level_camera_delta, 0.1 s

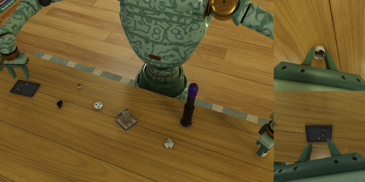R -532 912 869, 0 100 0, -100 0 4, 50. L 466 963 519, 0 100 0, -79 0 -61, 35. Base. Camera 989, -1 76 65, 100 1 0

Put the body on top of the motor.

R500500500 L500498500500500500494
